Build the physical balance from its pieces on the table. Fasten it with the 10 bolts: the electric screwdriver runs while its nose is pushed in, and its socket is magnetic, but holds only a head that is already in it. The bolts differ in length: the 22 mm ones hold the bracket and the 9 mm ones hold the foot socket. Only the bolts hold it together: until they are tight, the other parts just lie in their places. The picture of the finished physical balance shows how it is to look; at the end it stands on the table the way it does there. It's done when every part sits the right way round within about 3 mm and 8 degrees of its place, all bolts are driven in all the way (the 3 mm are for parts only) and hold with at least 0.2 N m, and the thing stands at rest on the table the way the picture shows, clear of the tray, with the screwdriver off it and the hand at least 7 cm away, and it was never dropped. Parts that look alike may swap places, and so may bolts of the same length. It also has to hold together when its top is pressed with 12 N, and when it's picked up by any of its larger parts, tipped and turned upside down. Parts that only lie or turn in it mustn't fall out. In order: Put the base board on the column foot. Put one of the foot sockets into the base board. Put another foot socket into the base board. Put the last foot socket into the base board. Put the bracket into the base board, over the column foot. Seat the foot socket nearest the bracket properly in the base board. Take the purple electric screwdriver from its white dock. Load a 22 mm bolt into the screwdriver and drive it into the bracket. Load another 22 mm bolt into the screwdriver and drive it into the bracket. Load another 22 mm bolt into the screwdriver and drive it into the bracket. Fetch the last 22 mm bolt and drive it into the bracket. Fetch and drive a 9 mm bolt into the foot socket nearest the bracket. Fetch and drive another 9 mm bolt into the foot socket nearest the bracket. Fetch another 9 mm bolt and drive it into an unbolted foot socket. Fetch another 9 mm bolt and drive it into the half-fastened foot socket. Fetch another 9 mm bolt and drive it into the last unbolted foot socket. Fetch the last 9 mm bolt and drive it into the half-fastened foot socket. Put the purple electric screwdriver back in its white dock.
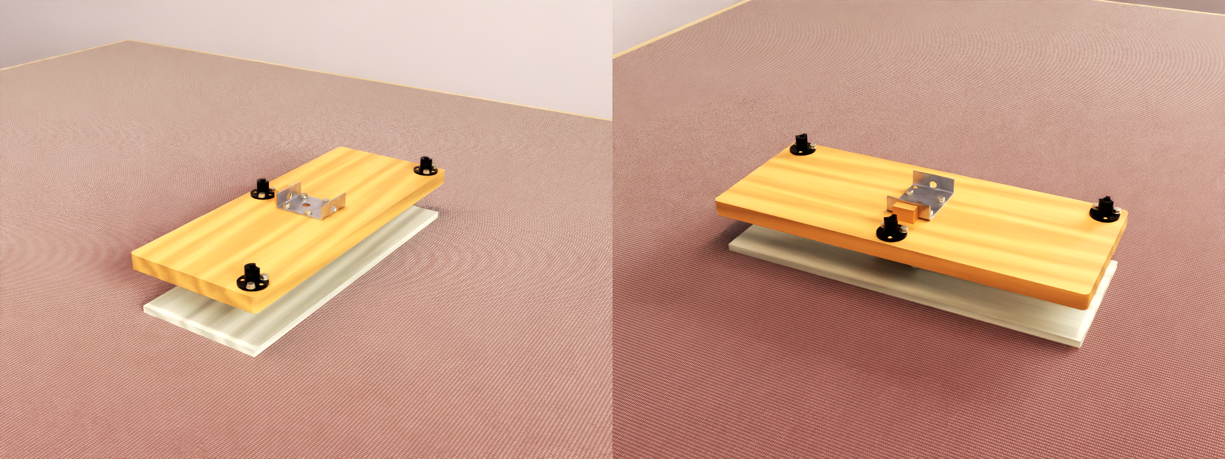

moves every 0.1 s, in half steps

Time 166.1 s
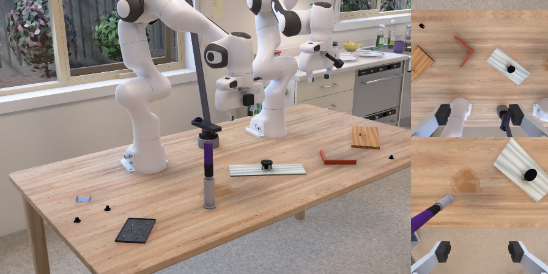C518 R530623664500600501580499559080e439530731 L612604726499600500419500442080e575530839

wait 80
L500500500500500500462
R495488498 L508506508500498500500
R487470494 L517514521500496500500
R472452483500502500500 L531526538500492500500
R456442472500506500500 L544534554500488500500
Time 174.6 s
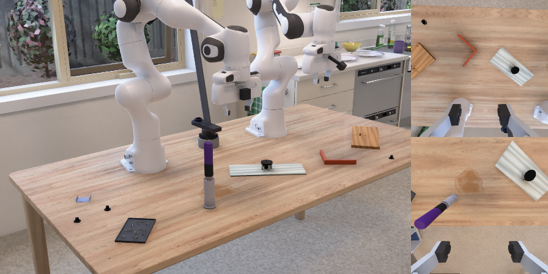C518 R525616662501600500581499559080e436530733 L616608732499600500421500438043e575530841

R435454460500510500500 L554542566500486500500
R419478455500510500465 L559546570500484500500
R407504452502512501500 L561548571500484500500
R406514450500514500500 L565548570501484498500
R406520450499514502500 L565546570501484498500
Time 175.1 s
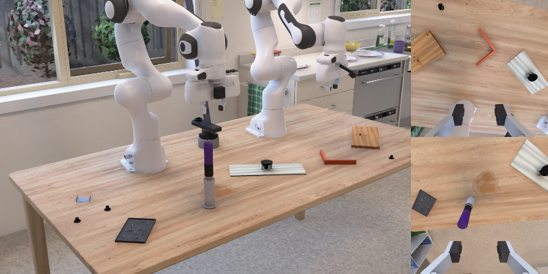C518 R503613649501600500587499550045e429530738 L632621751499600500431500428042e573531847

R408518451499512502500 L563544570500484500500
R410522451500514500500 L565546570500482500500
R413532450500514500500 L564550572501482498500
R417544455499514502500 L562550571501484498500
R422556459499512502500 L562550571501484498500
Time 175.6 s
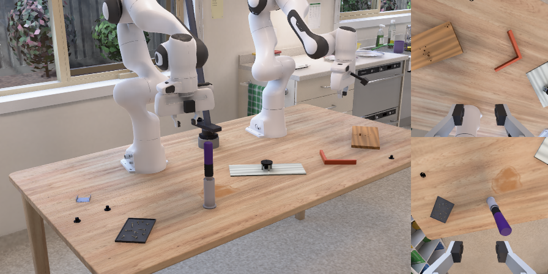C518 R480622637501600501592499539045e428530737 L649633769498600500443499418042e573531847

R421562465499512502500 L560550572501484498500
R420566473499514502500 L559548574501484498500
R417562481500514500500 L561544575501484498500
R415560484500514500500 L563546574500484500500
R416560487497514501500 L562546571500484500500
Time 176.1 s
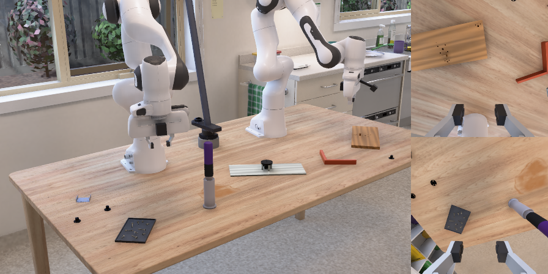C518 R458638630501600501596499527045e430530731 L665646789498600499455499410042e580530842

R417562489497512501500 L562548571501484498500
R417566489499512502500 L562546571501484498500
R417568489499514502500 L562546573501482498500
R419570490500514500500 L557544565501484498500
R419566490498514499500 L546544553501488498500
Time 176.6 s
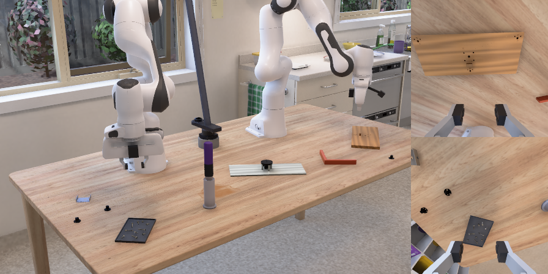C518 R436656628501600501599499516045e432530719 L681658807498600499469499405042e595531835

R420566488499512502500 L533538534501492498500
R421568487499512502500 L519532517
R421570485499514502500 L507518503501498498500
R419570486499514502500 L502508501
R429564488497512501500
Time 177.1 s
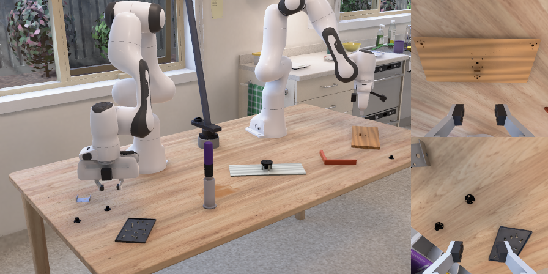C518 R415673624501600501600499504045e436536699 L684664811499600500472499404042e602532831

R445558491498510499500
R468546494500508500500
R486534498
R498520499
R500508500
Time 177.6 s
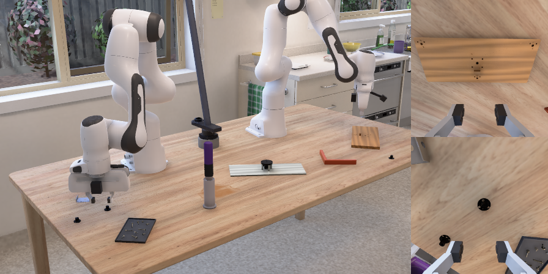C518 R409683623501600501600499500045e436542686 L684664811499600500472499404042e602532831

hold
hold
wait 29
L500510500
L501526503
L500546504
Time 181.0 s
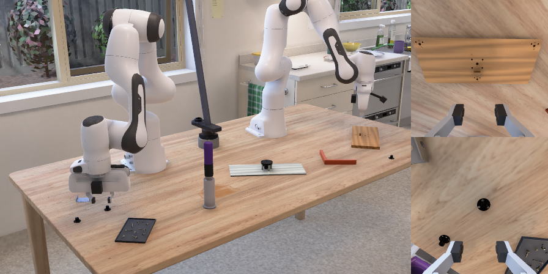C518 R409683623501600500600499500045e436542686 L684666811499600500472499404042e604533829

L504558506500502500500
L505566504
L505568504
L503566503
L503562503
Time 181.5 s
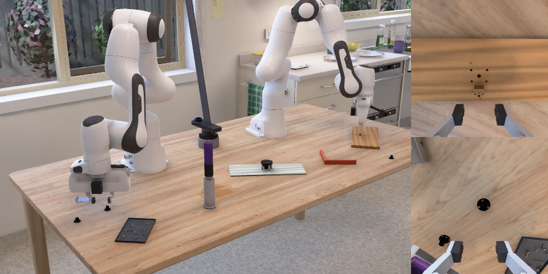C518 R409683623501600501600499500045e436542686 L685683812499600500471499404042e619540820

L499548502
L499532502
L502518501
L498512499
L498508499
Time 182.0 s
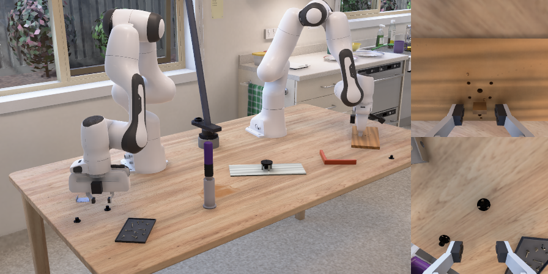C518 R409683623501600501600499500045e436542686 L685691812499600500471499404042e626545817

hold
L500500500
L500498500500500500460
L500500500500500500460
L500500500500500500460
L500500500500500500463
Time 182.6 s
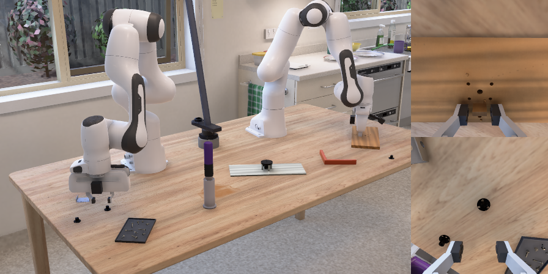C518 R409683623501600500600499500045e436542686 L685692812499600500471499404022e626545817

hold
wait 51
L500496500
L501486498
L499476493500504500500
L490464483500516500500
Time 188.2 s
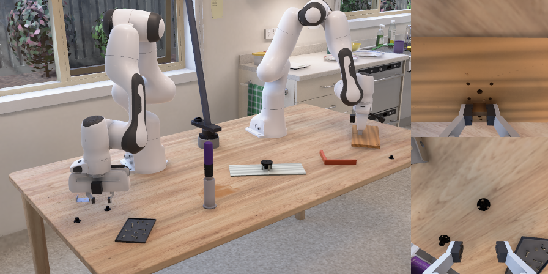C518 R409683623501600500600499500045e436542686 L685689812499600500470499405018e624544817

L480462467500532500500
L473466453499542497500
L467476446500548500500
L464480443500550500500
L464482443498550499500
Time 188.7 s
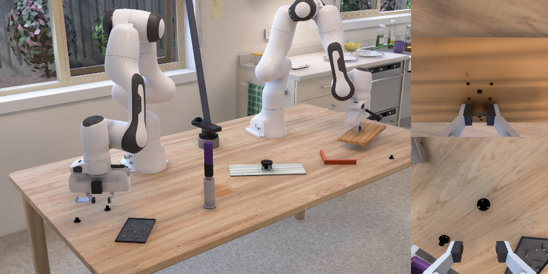C518 R409683623501600500600499500045e436542686 L677682800499600501436500423018e614539818

L464482443498550499500
L466482443499550502500
L467482442499550502500
L468482444500550500500
L466480443498550499500
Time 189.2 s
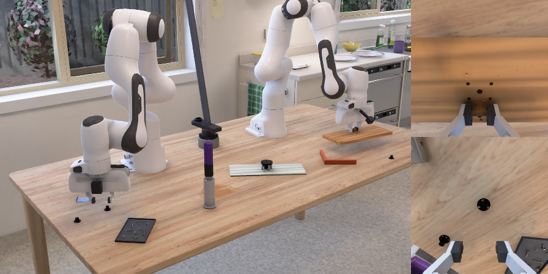C518 R409683623501600500600499500045e436542686 L668678785499600501408499461018e608536818

L467480442497550501500
L467484442499550502500
L467484442500550500500
L465484441498550499500
L467484442498550499500
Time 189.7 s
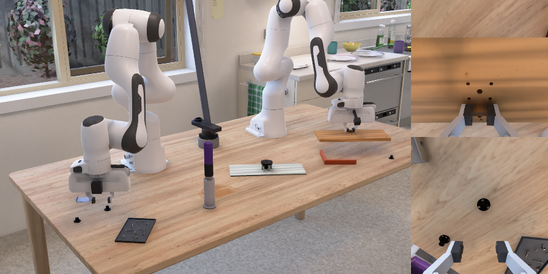C518 R409683623501600500600499500045e436542686 L659673769499600501400499508018e603535817

L468482444500550500500
L466480443499550502500
L466480443497550501500
L466484443498550499500
L464484443500550500500
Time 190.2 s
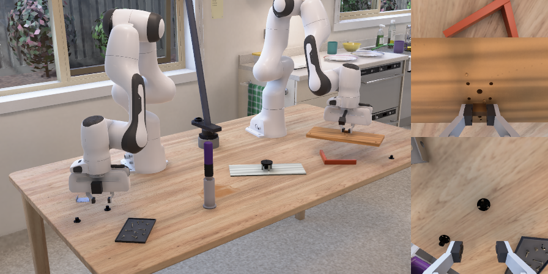C518 R409683623501600500600499500045e436542686 L650669754500600501415500553018e600534816

L460484447499550502500
L455486449499550502500
L448490455500550500500
L441494461500548500500
L438494468497548501500
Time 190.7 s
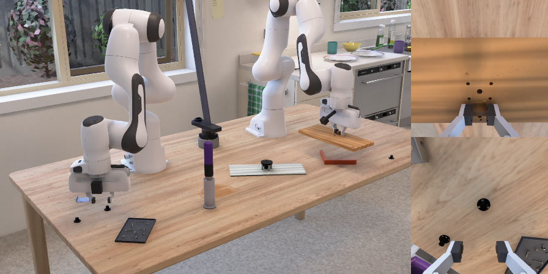C518 R409683623501600500600499500045e436542686 L637667742500600502449499586018e596534814

L434496477499550502500
L435500484499550502500
L432502485500550500500
L434502486500550500500
L433502488500550500500
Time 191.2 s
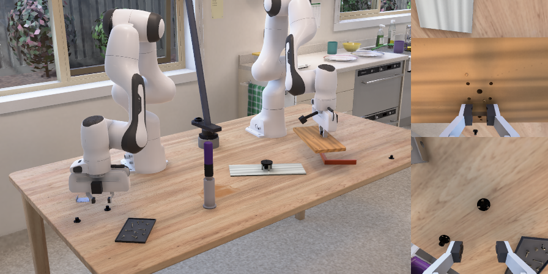C518 R409683623501600500600499500045e436542686 L620667737501600501494499600018e592533814

L432502490501550503500
L433500488501550503500
L435500484500550500500
L435502484500550500500
L432502485501550503500
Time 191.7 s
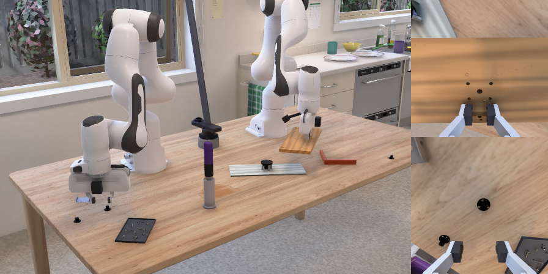C518 R409683623501600500600499500045e436542686 L602668733501600501541499591018e588533813

L432498485501550503500
L432496485500550500500
L434498486500550500500
L432500485500550500500
L434500486500550500500
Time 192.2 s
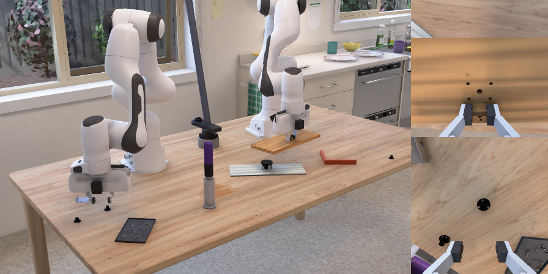C518 R409683623501600500600499500045e436542686 L584668730501600500578499562018e585534810

L432500485499550502500
L434504486501550503500
L434506486502548501500
L436508487500548500500
L441512489500544500500
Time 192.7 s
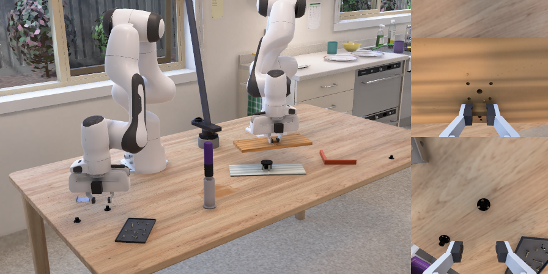C518 R409683623501600500600499500045e436542686 L567669726501600500598499520018e585536805

L454516490500534500500
L468520493500522500500
L482524496499512502500
L492522499
L498512499
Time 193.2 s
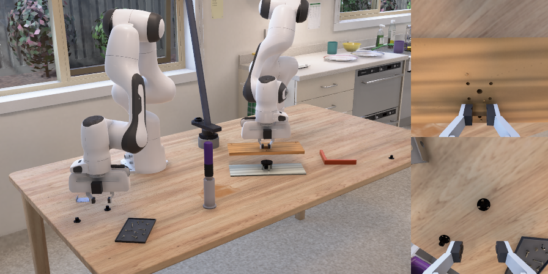C518 R409683623501600500600499500045e436542686 L559675724500600499600500501018e586539798

hold
hold
L500498500503500499500
hold
L500498500
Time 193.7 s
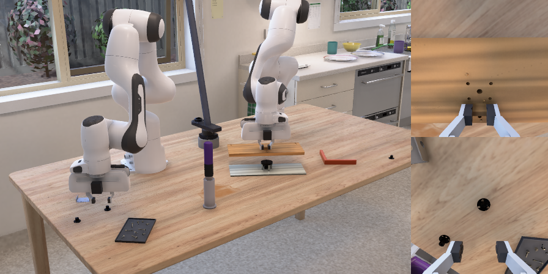C518 R409683623501600500600499500045e436542686 L559675724501600500600499501018e586539797

hold
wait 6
L501500487
L501502472
L502506455503502499500
L501508444503502499500
